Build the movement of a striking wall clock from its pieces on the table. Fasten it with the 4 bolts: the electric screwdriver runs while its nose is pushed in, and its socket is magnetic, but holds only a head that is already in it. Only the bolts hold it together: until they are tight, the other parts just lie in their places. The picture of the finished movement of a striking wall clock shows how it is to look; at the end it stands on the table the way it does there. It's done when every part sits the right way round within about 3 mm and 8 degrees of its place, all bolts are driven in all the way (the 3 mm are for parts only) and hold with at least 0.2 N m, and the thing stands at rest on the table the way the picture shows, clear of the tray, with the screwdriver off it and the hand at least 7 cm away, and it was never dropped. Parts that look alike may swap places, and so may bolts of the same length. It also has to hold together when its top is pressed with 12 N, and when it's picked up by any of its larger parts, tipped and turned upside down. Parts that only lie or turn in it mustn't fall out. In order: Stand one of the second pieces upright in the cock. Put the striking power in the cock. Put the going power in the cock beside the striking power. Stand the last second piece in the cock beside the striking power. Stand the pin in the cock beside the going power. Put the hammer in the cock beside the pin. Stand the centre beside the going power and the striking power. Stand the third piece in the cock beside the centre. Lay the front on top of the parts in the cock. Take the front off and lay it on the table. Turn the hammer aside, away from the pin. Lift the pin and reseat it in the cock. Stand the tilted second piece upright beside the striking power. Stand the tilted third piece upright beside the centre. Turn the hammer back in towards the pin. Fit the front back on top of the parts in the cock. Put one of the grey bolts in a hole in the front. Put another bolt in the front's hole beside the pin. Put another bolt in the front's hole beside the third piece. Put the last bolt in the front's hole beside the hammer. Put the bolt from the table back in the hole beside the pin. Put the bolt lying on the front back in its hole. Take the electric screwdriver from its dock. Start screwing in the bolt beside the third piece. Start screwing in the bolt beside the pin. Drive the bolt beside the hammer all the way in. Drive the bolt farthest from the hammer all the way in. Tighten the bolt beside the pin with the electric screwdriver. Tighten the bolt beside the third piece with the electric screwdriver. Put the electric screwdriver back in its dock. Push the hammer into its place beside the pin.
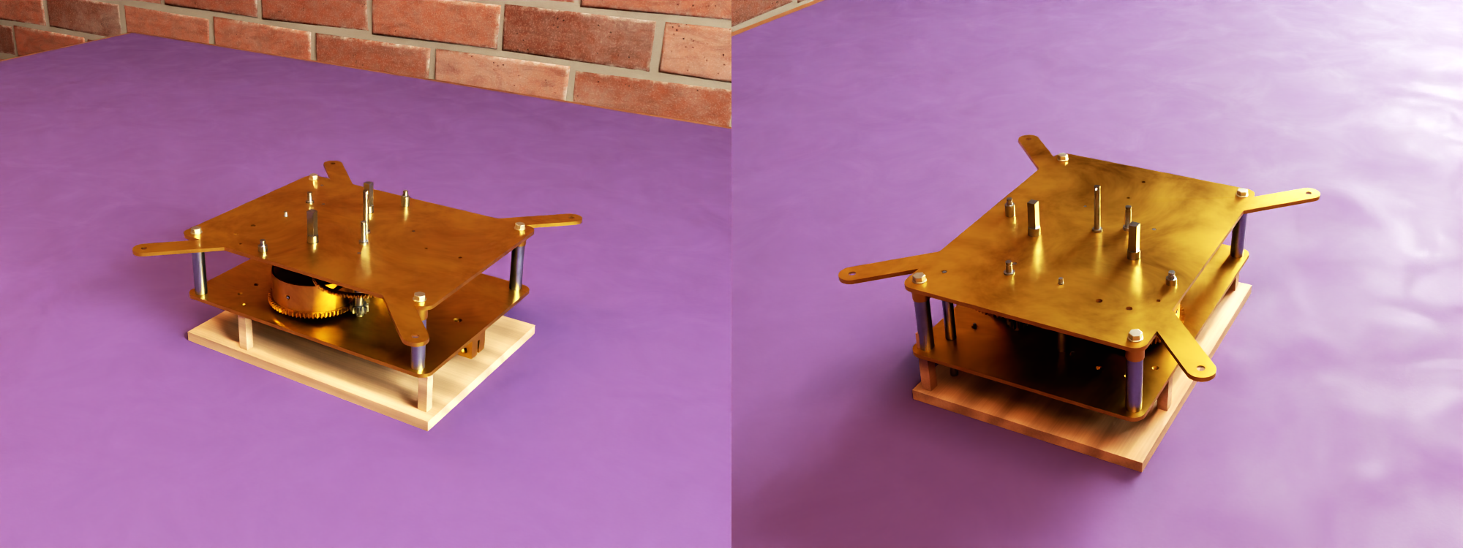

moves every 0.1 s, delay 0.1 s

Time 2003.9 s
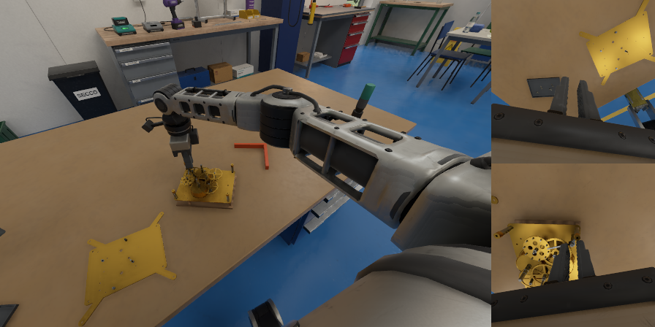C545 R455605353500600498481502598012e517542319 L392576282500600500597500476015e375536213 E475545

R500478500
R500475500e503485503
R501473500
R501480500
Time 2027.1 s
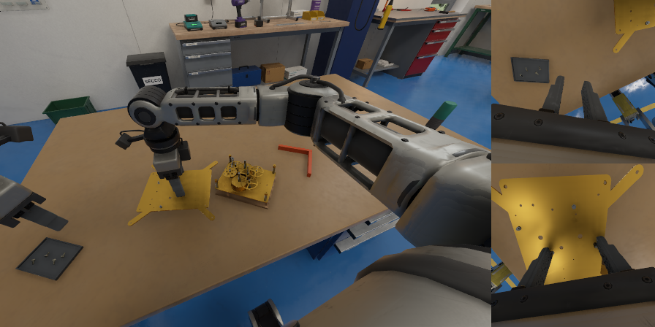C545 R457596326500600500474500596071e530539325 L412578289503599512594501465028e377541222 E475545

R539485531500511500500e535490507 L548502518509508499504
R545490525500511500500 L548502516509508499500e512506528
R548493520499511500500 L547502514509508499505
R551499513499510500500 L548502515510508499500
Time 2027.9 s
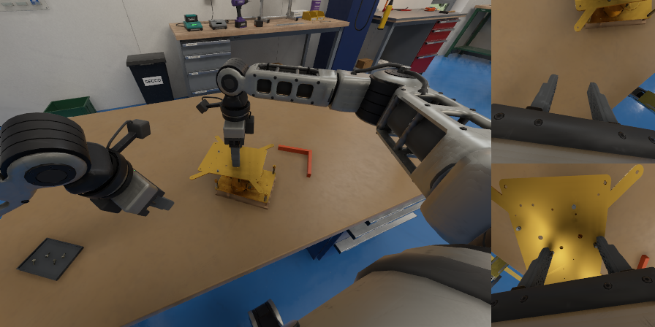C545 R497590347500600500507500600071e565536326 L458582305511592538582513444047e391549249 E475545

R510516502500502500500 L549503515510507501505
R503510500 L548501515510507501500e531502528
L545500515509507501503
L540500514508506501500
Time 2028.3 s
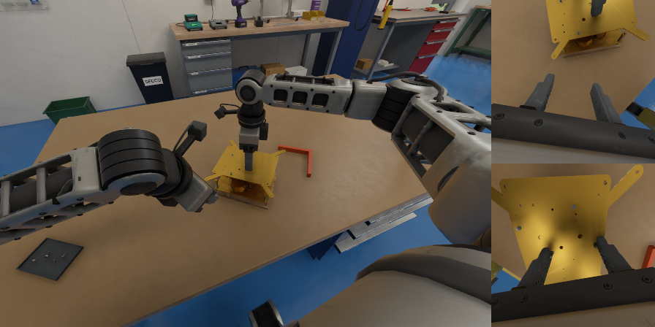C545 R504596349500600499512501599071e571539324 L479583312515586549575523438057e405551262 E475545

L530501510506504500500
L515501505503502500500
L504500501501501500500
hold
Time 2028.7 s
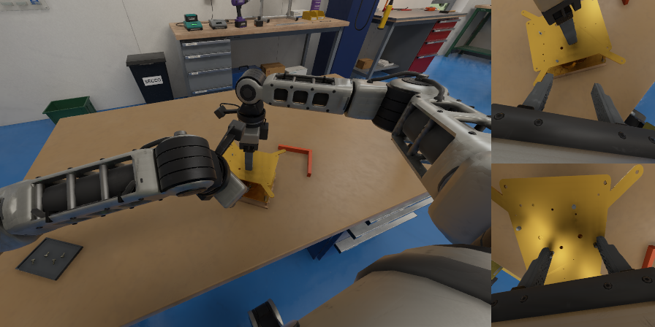C545 R504595349500600499512501599071e571539324 L492583317517581556571529435060e414552269 E475545

hold
hold
hold
hold
hold
hold
hold
hold
hold
hold
hold
L500500500
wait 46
R499500500
R499502499
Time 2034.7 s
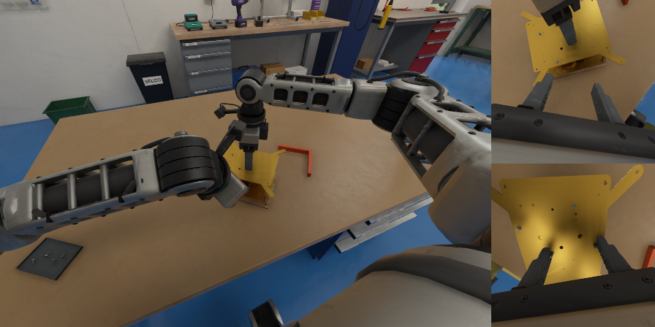C545 R504595349500600499512501599071e571539324 L492583317517581556570529435060e414552269 E475545

R499503499500500501500
R499502499e501498500
R499500500
hold
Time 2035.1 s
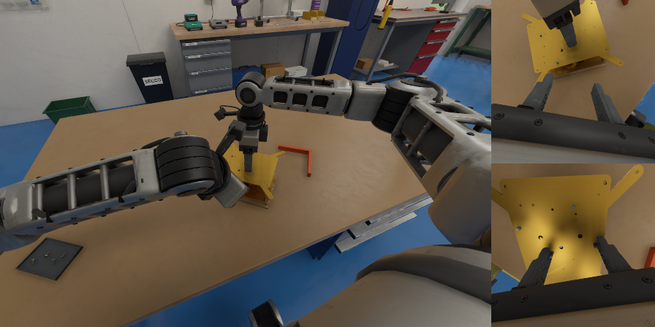C545 R503597348500600500512500599071e571539324 L492583317517581556570529435060e414552269 E475545

hold
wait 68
R500498499
R501498499501500500500
R501497499
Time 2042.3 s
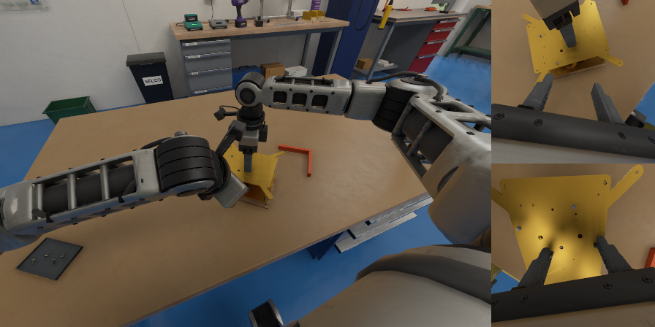C545 R503597348499600500512500599071e571539324 L492583317517581556570529435060e414552269 E475545

hold
hold
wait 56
R500499499499500500500
R500500499
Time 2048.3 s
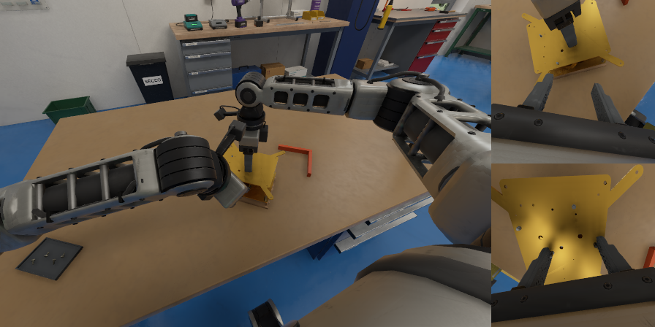C545 R503597348500600501512499599071e572539324 L492583317517581556570529435060e414552269 E475545

R500500500
R500500500
R500501500
hold
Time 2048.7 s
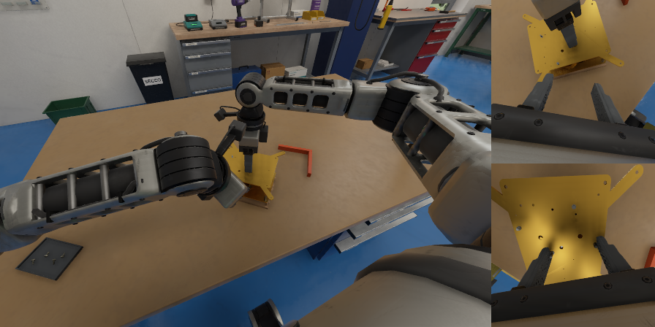C545 R503597348500600500512500599071e571539324 L492583317517581556570529435060e414552269 E475545

hold
R500499499
hold
hold
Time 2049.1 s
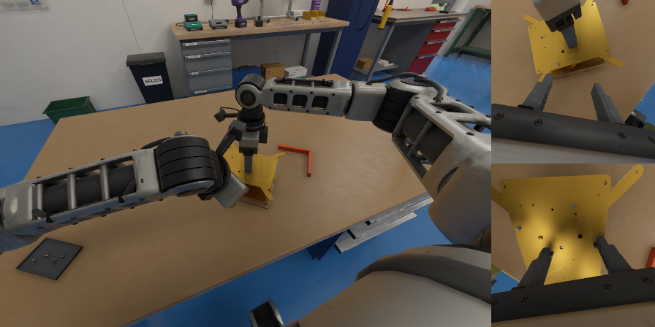C545 R503598348500600500512500599071e571539324 L492583317517581556570529435060e414552269 E475545

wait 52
R499499501
R499500501
hold
R500500500
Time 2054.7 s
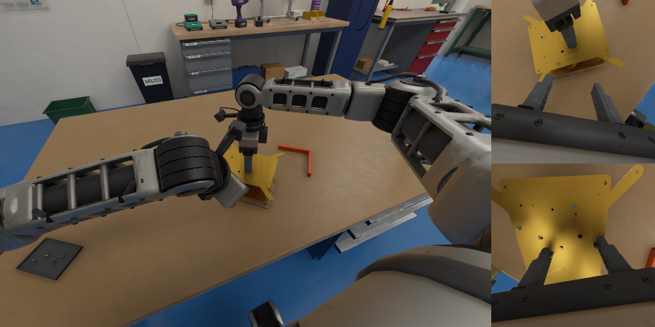C545 R503598348500600500512500599071e571539324 L492583317517581556570529435060e414552269 E475545

R500501500
hold
R500500499
R500500499
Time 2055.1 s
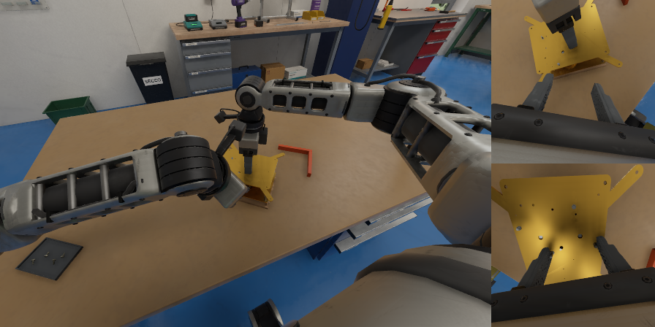C545 R503599348500600500512500599071e571540324 L492583317517581556570529435060e414552269 E475545

hold
hold
hold
hold
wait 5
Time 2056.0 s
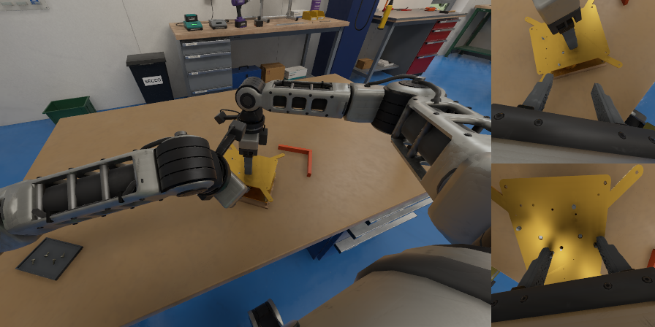C545 R503599348500600500512500599071e571540324 L492583317517581556570529435060e414552269 E475545

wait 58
R500500500
R499502499500500499500
R499503499
R499502499499500499500
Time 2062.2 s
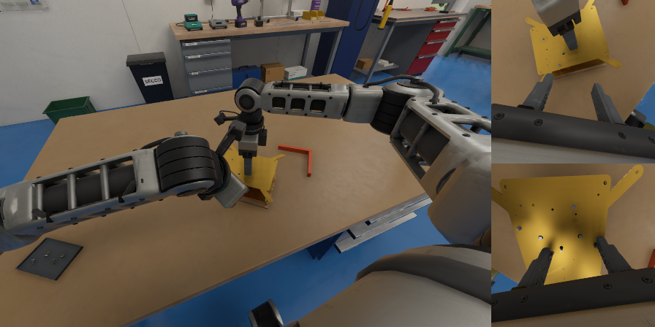C545 R503600348501600500512500599071e571540324 L492583317517581556570529435060e414552269 E475545

R499502499499500499500
R499502499
R500501500500500499500
R500499500
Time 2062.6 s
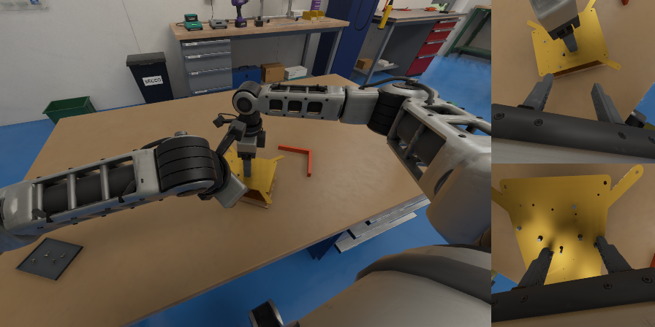C545 R503602348502600499512500599071e569541324 L492583317517581556570529435060e414552269 E475545

hold
hold
hold
hold
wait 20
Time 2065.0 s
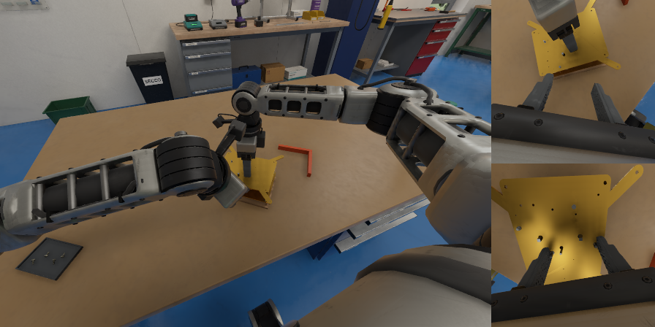C545 R503602348503600499512500599071e569541324 L492583317517581556570529435060e414552269 E475545

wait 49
R500499500
R500499501
hold
hold
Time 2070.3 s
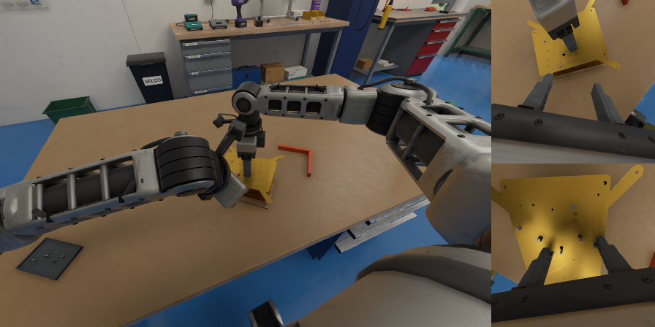C545 R503602348503600499512500599071e569541324 L492583317517581556570529435060e414552269 E475545

hold
hold
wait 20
R499499500
R499500500
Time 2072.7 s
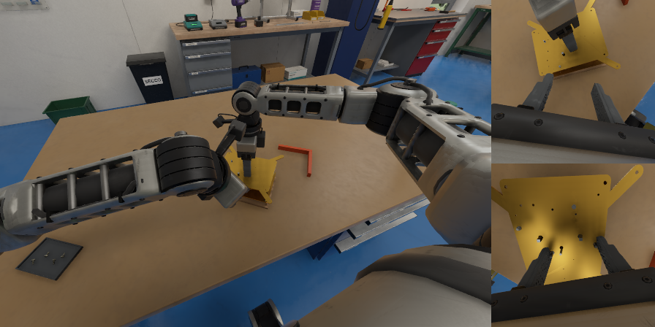C545 R503602348503600499512500599071e569541324 L492583317517581556570529435060e414552269 E475545

R500500500
hold
R500499499
R500500499
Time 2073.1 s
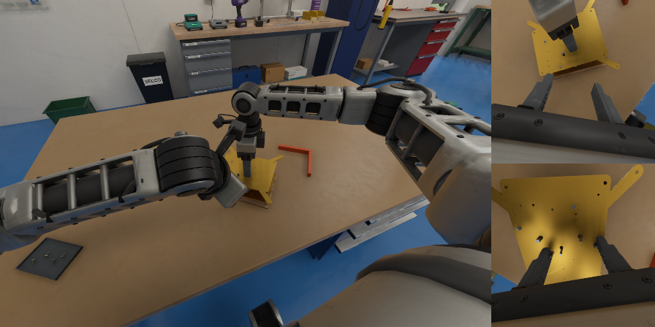C545 R503602348503600499512500599071e569541324 L492583317517581556570529435060e414552269 E475545

hold
R500499500
hold
hold
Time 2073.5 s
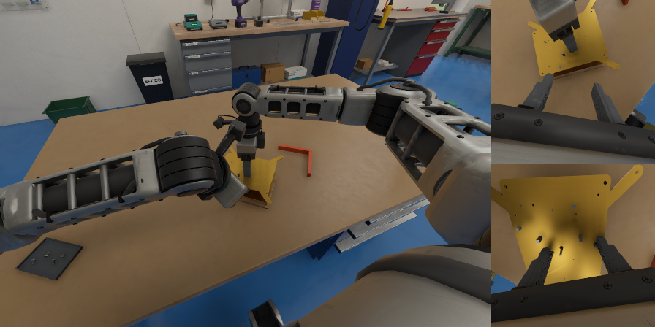C545 R503603348503600499512500599071e569541324 L492583317517581556570529435060e414552269 E475545

hold
hold
hold
hold
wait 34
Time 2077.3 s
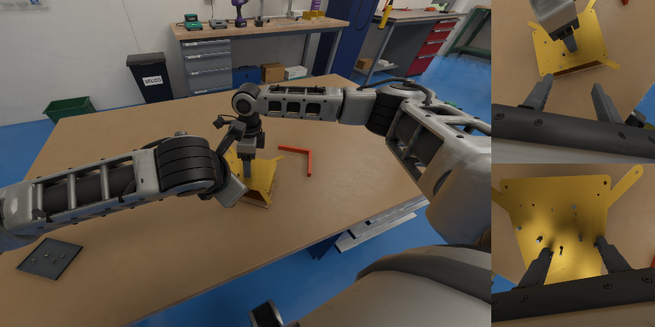C545 R503603348503600499512500599071e569541324 L492583317517581556570529435060e414552269 E475545

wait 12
R500498500499500501500
R501499499
hold
R501499499
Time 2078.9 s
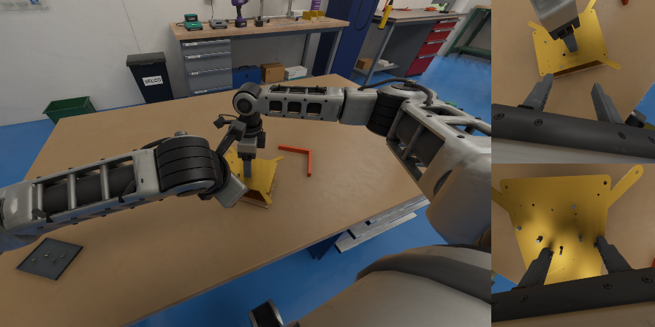C545 R503603348502600499512501599071e569541324 L492583317517581556570529435060e414552269 E475545

hold
R501498500
hold
hold
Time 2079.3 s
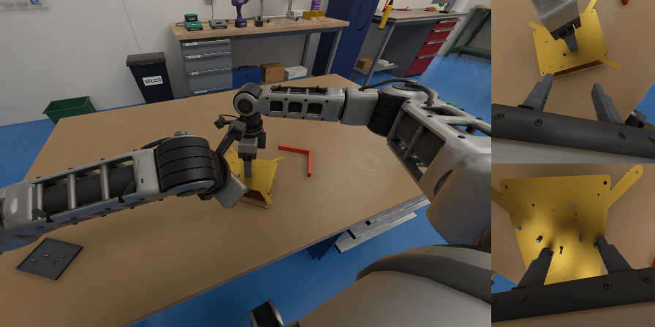C545 R503603348502600499512501599071e570541324 L492583317517581556570529435060e414552269 E475545

hold
hold
hold
hold
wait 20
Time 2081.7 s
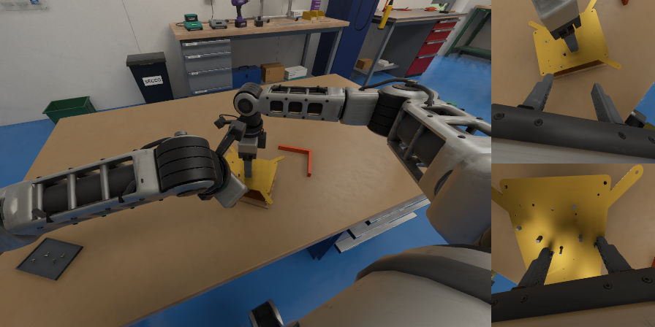C545 R503603348502600499512501599071e570541324 L492583317517581556570529435060e414552269 E475545

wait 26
R500499500
hold
R500499500499500499500
R500499500
R499499500499500499500
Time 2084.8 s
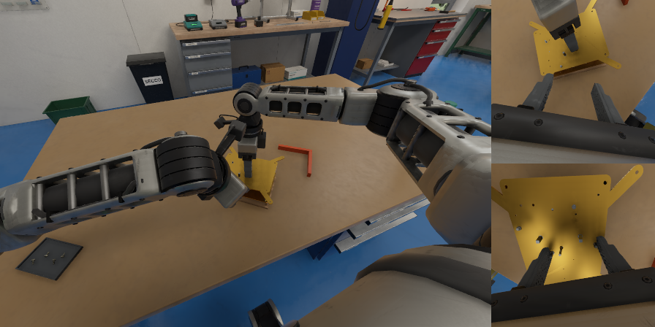C545 R503603348503600498512502599071e569541324 L492583317517581556570529435060e414552269 E475545

hold
hold
R500499500499500500500
hold
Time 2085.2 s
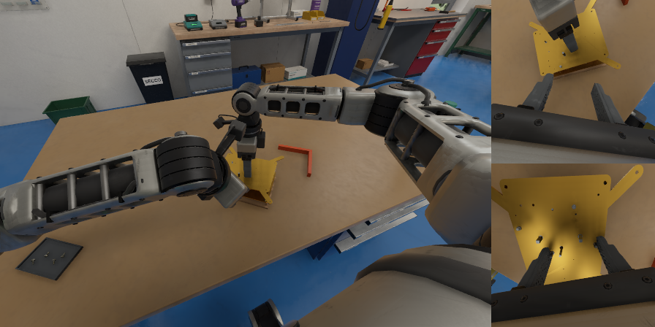C545 R503603348503600498512502599071e569541325 L492583317517581556570529435060e414552269 E475545

hold
hold
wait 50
R500498499
hold
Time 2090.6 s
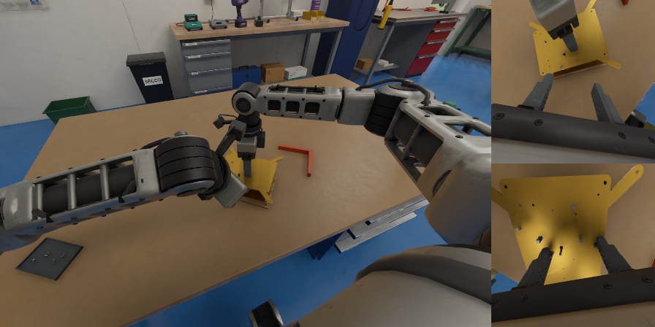C545 R503603348503600497512503599071e568541325 L492583317517581556570529435060e414552269 E475545

R501498500
hold
R501498500
hold
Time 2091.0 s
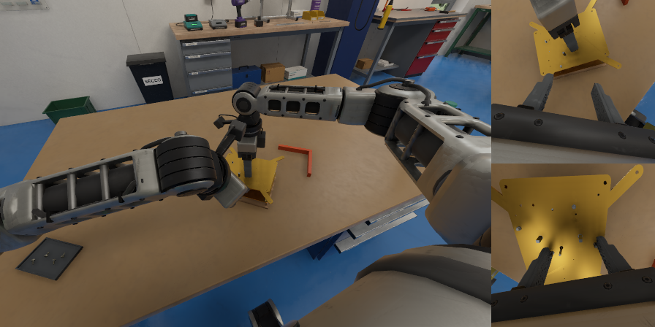C545 R503603348504600497512503599071e569541324 L492583317517581556570529435060e414552269 E475545

hold
hold
hold
hold
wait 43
